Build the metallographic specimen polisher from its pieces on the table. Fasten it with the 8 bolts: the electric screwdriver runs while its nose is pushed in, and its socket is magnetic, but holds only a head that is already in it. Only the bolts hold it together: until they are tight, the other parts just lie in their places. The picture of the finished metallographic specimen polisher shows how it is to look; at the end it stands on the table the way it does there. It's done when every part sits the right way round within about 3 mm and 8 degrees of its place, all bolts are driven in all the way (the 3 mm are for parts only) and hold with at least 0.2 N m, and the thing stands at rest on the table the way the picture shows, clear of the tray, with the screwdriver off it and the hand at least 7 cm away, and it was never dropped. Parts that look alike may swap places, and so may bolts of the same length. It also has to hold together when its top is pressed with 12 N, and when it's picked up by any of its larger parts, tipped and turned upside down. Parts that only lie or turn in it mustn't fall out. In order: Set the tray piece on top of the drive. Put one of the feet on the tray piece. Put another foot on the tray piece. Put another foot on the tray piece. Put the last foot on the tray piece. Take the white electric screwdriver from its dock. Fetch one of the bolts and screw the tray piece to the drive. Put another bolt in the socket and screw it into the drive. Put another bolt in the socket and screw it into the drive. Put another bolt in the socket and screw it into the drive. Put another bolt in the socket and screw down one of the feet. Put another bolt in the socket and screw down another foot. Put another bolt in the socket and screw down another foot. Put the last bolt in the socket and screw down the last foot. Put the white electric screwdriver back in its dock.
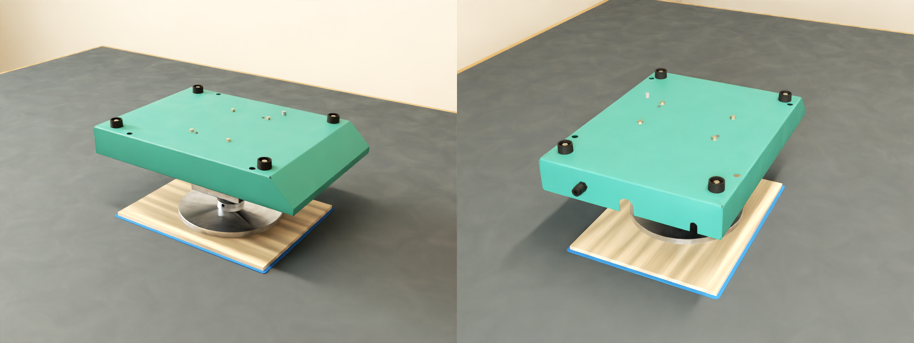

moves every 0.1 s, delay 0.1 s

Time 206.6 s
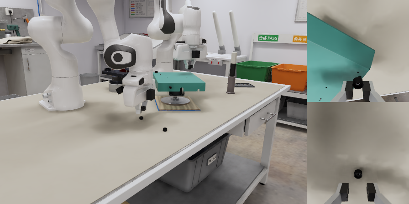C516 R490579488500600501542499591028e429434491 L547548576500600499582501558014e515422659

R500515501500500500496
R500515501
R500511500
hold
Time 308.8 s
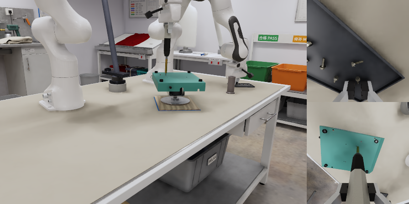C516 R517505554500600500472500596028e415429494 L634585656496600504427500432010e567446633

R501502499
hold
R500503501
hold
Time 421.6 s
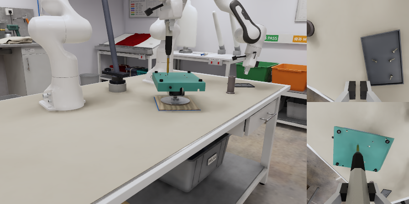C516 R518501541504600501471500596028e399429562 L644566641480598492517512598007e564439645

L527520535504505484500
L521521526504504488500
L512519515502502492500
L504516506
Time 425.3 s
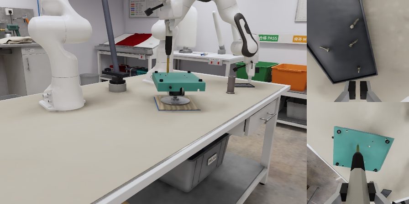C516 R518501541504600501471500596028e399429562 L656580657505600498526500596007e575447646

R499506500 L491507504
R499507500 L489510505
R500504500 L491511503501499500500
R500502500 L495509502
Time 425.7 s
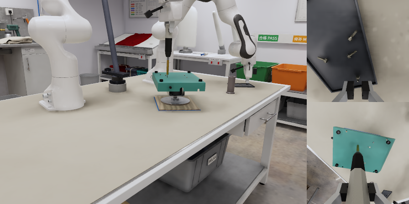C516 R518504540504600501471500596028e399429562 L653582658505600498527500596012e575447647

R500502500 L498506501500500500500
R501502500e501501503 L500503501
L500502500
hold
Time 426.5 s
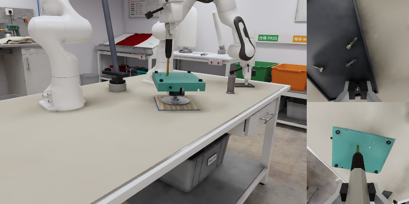C516 R518505541504600501471500596028e400429562 L652585659505600499526500597007e576449647

R499498500
R499499499
hold
R500499499
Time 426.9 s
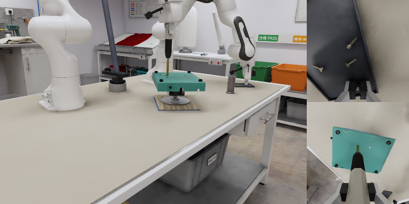C516 R517505541504600501471500596028e400429562 L652585659505600499526500597006e576449647

R501499499
hold
R501500500
hold
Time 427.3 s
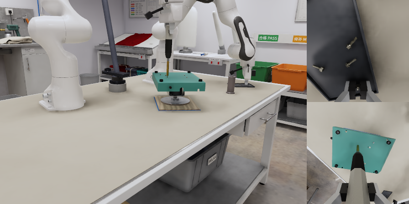C516 R518505540504600501471500596028e400429562 L652585659505600499526500597006e576449647

R500499501
L497500499
R499500500 L493499499500500500505
R500501500500500499500 L493499499
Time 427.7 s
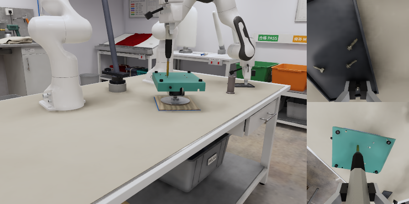C516 R518505541504600501471500596028e400429562 L651585659504600499526500597006e576448647

R500501500
hold
R501501500
hold
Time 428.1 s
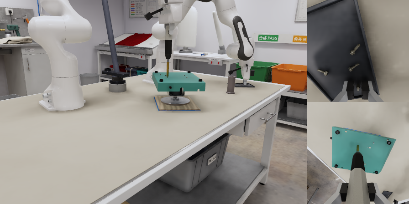C516 R518506541504600501471500596028e400429562 L650585659505600499526500597011e575448647

hold
hold
R500500500
L502495500
L505489499500500500497e494496496
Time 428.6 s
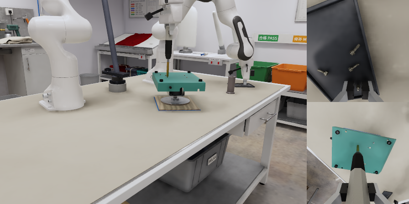C516 R518506541504600501471500596028e400429562 L650585659505600499526500597011e575448647

L508487498500500499507
L509490497
L507495498
L505497498
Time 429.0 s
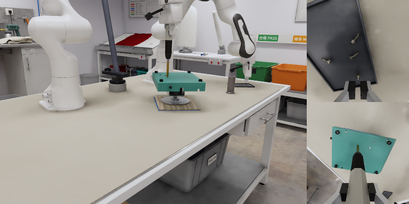C516 R518506541504600501471500596028e400429562 L652581658505600499526500597008e574446645

L502499499
L502499499
hold
hold
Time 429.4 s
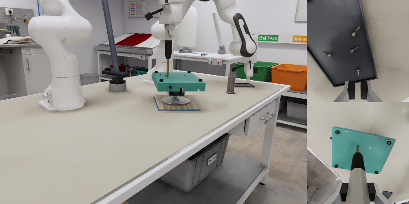C516 R518506541504600501471500596028e400429562 L654580658505600499526500597008e574446645

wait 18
L501502500
R500501500 L502506500500501500500
R500502500 L502510500
R500504500 L501511501
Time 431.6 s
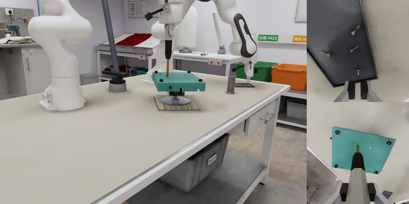C516 R518506541504600501471500596028e400429562 L655581657505600499526500596008e574447645

R499504499 L500509501
R499505499 L500505500
R499505499 L501503499
hold
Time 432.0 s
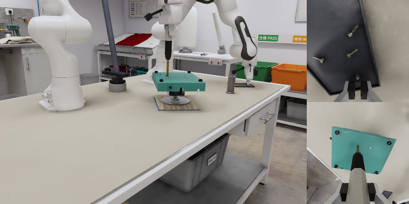C516 R517506540504600501471500596028e400429562 L655584658505600499527500596008e577450645

R500504500 L500502500
hold
hold
R499504500
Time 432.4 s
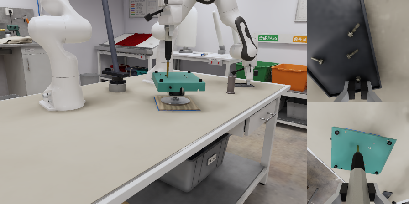C516 R517507541504600501471500596028e400429562 L655585657505600499527500596008e577450645

hold
R499504500
hold
R499504499
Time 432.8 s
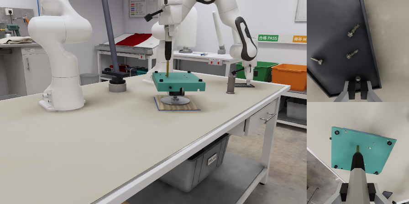C516 R517507541505600501471500596028e400429562 L655585657505600499527500596008e577450645

hold
hold
R500504500
hold
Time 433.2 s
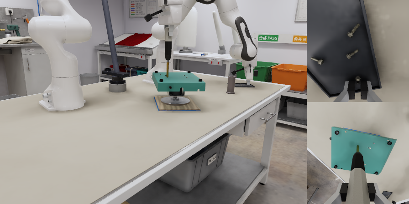C516 R517507540505600501471500596028e400429562 L655585657505600499527500596008e577450645

hold
hold
hold
hold
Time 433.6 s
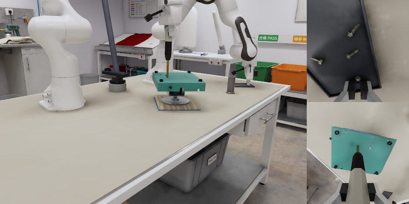C516 R517507541504600501471500596028e400429562 L655585657505600499527500596008e577450645

hold
hold
R499504500
hold
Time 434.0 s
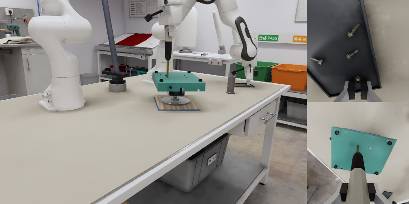C516 R517507541505600501471500596028e400429562 L655585657505600499527500596008e577450645

hold
R500504499
hold
hold
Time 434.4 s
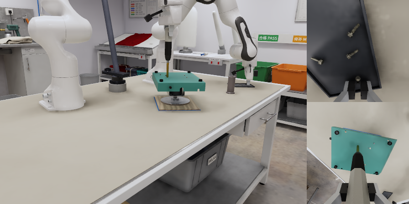C516 R517508541505600501471500596028e400429562 L655585657505600499527500596008e577450645

hold
R499504500
hold
hold
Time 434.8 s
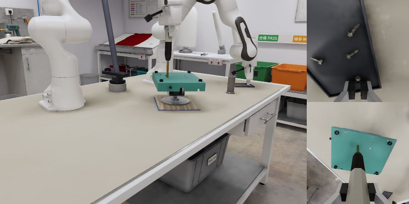C516 R517508540504600501471500596028e400429562 L655585657505600499527500596008e577450645

hold
hold
hold
hold
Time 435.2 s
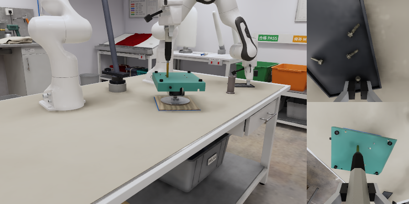C516 R517508541505600501471500596028e400429562 L655585657505600499527500596008e577450645

R500504499
hold
hold
R499504500
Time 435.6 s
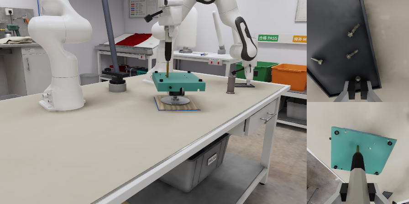C516 R517508540504600501471500596028e400429562 L655585657505600499527500596008e577450645

hold
hold
hold
R500504500
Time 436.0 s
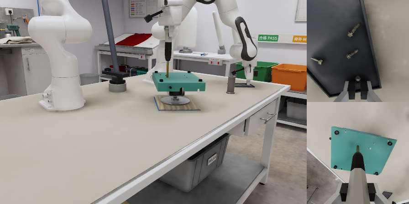C516 R517508541505600501471500596028e400429562 L655585657505600499527500596008e577450645

hold
hold
hold
R499505500
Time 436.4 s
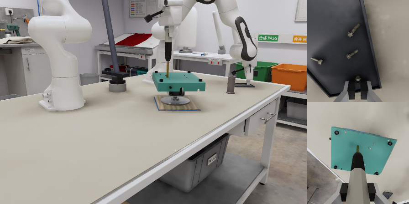C516 R517508541504600501471500596028e400429562 L655585657505600499527500596008e577450645

hold
hold
hold
hold
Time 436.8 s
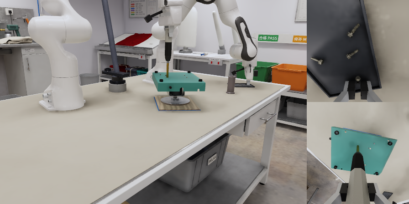C516 R517508541505600501471500596028e400429562 L655585657505600499527500596008e577450645

hold
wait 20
R499503500 L500500500500500500497
R499497500
R500489500
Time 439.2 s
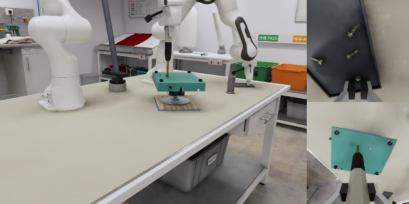C516 R517508541505600501471500596028e400429562 L655585657505600499527500596008e577450645

R501479500
R506472501e502500501
R519474503
R532481504
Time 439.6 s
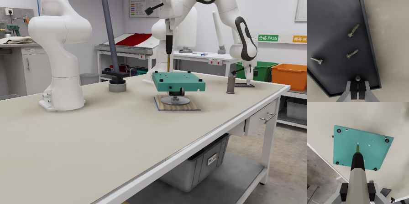C516 R519499541505600501471501596028e399429562 L655585657505600499527500596003e577450645

R542490506
R544495508
R537498508e535494467
R530499507501500499500
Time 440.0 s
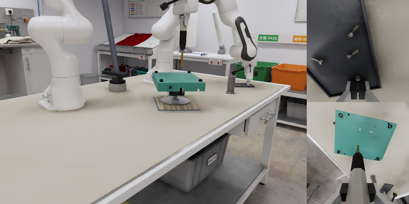C516 R536495544504600500472501596028e413425551 L655585657505600499527500596003e577450645

R525497506e526496445
R527495506501500499500e532501416 L499497500500500501500
R536498508e547515413 L498489499
R543503510 L496480496499500502500
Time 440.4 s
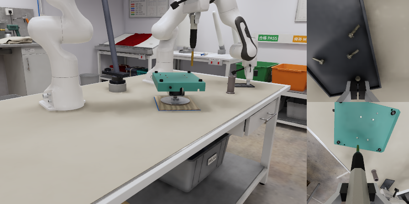C516 R545494546505600500472501596028e425424528 L655585657505600499527500596003e577450645

R542504509 L487476485498498506500
R536500508 L476475473497496511500
R522501505 L471474465497495515500
R510504503 L470474463497494516500
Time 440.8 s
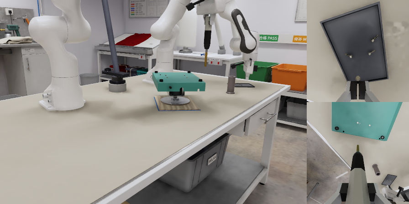C516 R564495550504600501472500596028e446435511 L648574649495600495523506597003e569443645

R503504501 L469477461497494517500
R501502500 L468479459497495518500
L467480458497495518500
R500499500 L466480457498495518500
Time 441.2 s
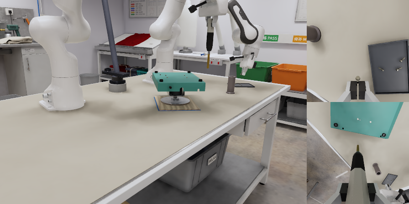C516 R565497550505600501471500596028e449437510 L637566635475596490513513598003e561437644

R500499500 L465482457498495518500
L465483458498494519500
L465485457498494519500
L465488457498495519500
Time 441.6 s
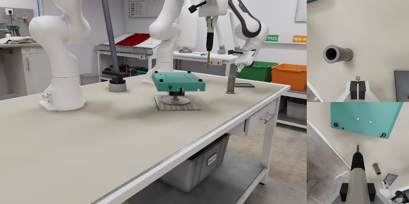C516 R565497550505600501471500596028e449437510 L621557616451585484499518598003e558435643

L465490457499496519500
L465491457499496519500
L465492455499496519500
L465494455499496520500
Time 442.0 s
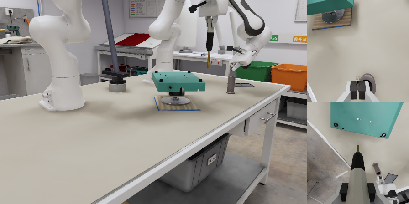C516 R565497550505600501471500596028e449437510 L607553597432570479488518598003e558436640

L465495455500496520500
L465496456500496519500e506514481
L466498456500496519500
L467500456501497520500
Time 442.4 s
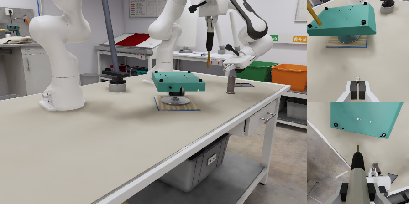C516 R565497550505600501471500596028e449437510 L592551579417549475479513597003e560441633

L468504456501497520500
L468506457501498519500
L469506461500498518500
L470505465500498516500
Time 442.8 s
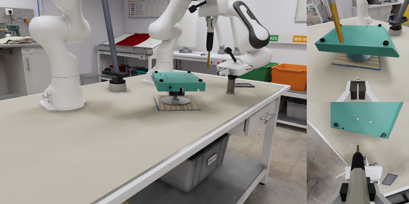C516 R565497550505600501471500596028e449437510 L579552561407526473473504596003e564449625

L474503474500498510500
L477500483500499506500
L482498491
L485499495
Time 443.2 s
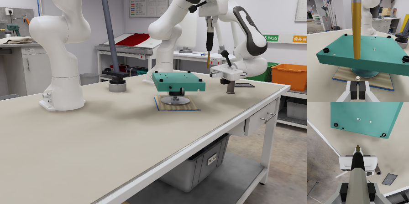C516 R565497550505600501471500596028e449437510 L569553551405514472472500596003e566454620

L491498497
L495499498
L497499499
L497500499
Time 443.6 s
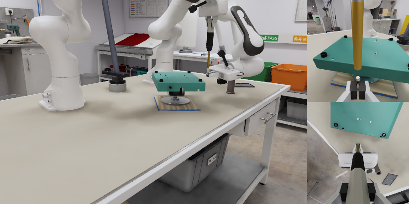C516 R565497550505600501471500596028e449437510 L565552550405513472471500596003e564453620

hold
L499500500
hold
hold
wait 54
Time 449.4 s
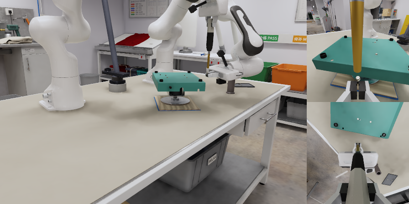C516 R565497550505600501471500596028e449437510 L564552550405513472471500596003e564453620

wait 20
L500499500
L501495500
L502492500
L502492500
L501493500
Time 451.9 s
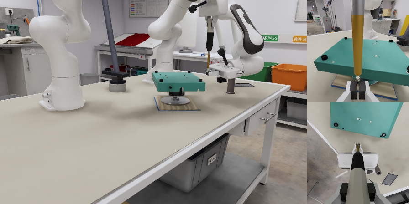C516 R565497550505600501471500596028e449437510 L565550550405513472471500596003e563452621

L500494500
L500495500
L500496500
L500496500
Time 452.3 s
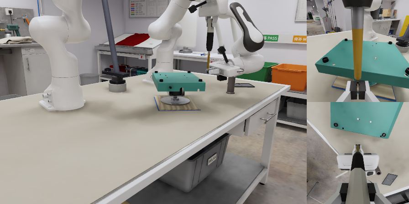C516 R565497550505600501471500596028e449437510 L565548550405513472471500596003e562451621

L500496500
L500495500
L501494500
L501495500
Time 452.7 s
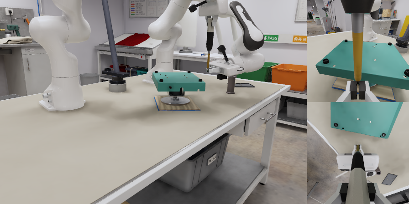C516 R565496550505600501471500596028e449437510 L565547550405514472471500596003e562450622

L501496499
hold
hold
L500498501
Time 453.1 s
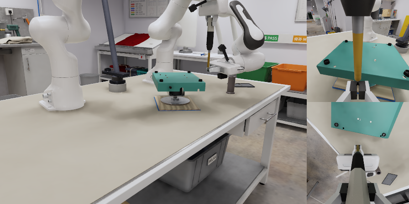C516 R565496550505600501471501596028e449437510 L565546550405514472471500596002e562449622

R500503500 L499498501
L499497501
L499498500
L499498499
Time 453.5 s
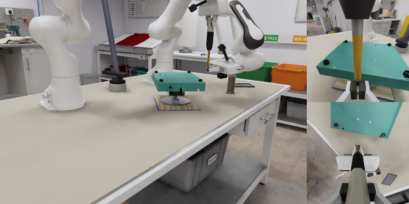C516 R565496550505600501471500596028e449437510 L565545550405514472471500596003e562449623

L499497499500500501500
L500497499499500503500
L500497500499500504500
L500498500499500505500
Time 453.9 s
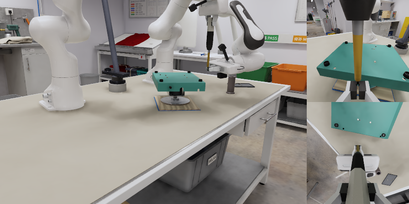C516 R565496550504600501471500596028e449437510 L565545550405512472472500596003e562449622

L500497500498500506500
L499498501498500506500
L499498501499500505500
L499499500499500503500
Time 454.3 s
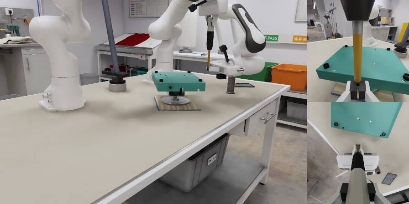C516 R565496550505600501471500596028e449437510 L565545550404504472472500596003e564452622

L500502500
L500503499
hold
hold
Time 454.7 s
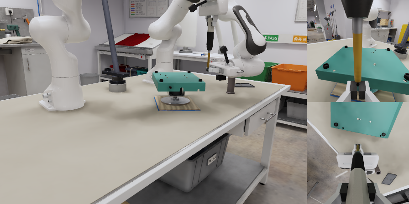C516 R565496550505600501471500596028e449437510 L565546550404502472472500596002e565453621

hold
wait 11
L500500500500500500511
hold
hold
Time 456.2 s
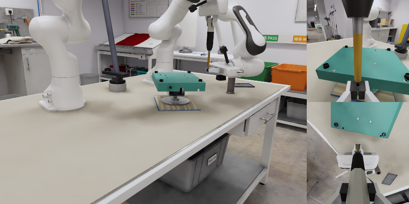C516 R565496550505600501471500596028e449437510 L565546550404502472472500596002e565454621

hold
hold
L504503502
L510507503
